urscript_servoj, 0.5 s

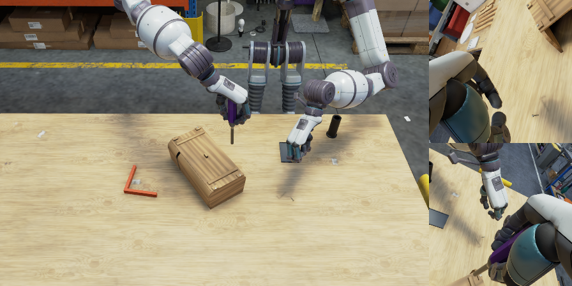R joints 98 63 -96 102 115 -56 -45, 627 -258 359, 0 0 -100, 26 96 0, 19, tips 22 37 153, 33 77 155, 9 78 154. L joints 42 24 -48 108 21 -77 5, 660 1 182, 22 22 -95, -73 68 -1, 0, tips 24 -44 133, 27 -73 135, 9 -55 93. Torso joints 566. Base. Camera 1587 -331 1260, -68 1 -73, 1 100 1
servoj([1.7191, 1.1069, -1.6736, 1.7852, 2.0003, -0.9814, -0.7799]) # right
rq_move(213) # right
set_thumb([0.022, 0.037, 0.153]) # right
set_index([0.033, 0.077, 0.155]) # right
set_middle([0.009, 0.078, 0.154]) # right
servoj([0.7337, 0.4104, -0.8304, 1.8794, 0.3666, -1.3357, 0.0802]) # left
rq_move(255) # left
set_thumb([0.024, -0.044, 0.133]) # left
set_index([0.027, -0.073, 0.135]) # left
set_middle([0.009, -0.055, 0.093]) # left
set_torso([0.566])
set_base([0.000, 0.000, 0.0000])

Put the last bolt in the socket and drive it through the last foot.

servoj([1.7210, 1.1081, -1.6728, 1.7864, 2.0006, -0.9831, -0.7793]) # right
rq_move(245) # right
set_thumb([0.023, 0.053, 0.149]) # right
set_index([0.032, 0.070, 0.153]) # right
set_middle([0.009, 0.069, 0.151]) # right
servoj([0.7294, 0.4517, -0.7224, 1.7969, 0.7267, -1.2805, 0.0077]) # left
